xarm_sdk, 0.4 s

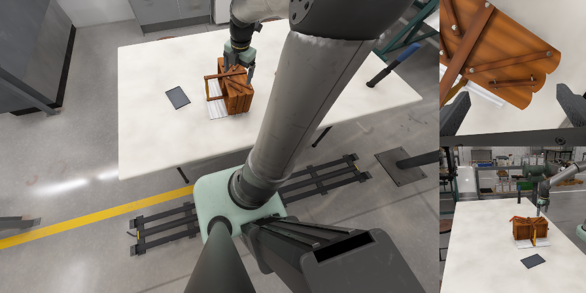R 473 -83 226, 3 -5 -100, -83 -56 0, 104. Base. Camera -11 134 669, 39 -11 -91, -28 -96 0
arm.set_servo_cartesian([472.9, -83.4, 226.3, -180.0, -3.3, -56.0])
arm.set_gripper_position(805)
base.move(0.0, 0.0, 0.0)

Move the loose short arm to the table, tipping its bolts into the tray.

arm.set_servo_cartesian([474.6, -84.0, 204.8, -180.3, -2.9, -56.4])
arm.set_gripper_position(670)
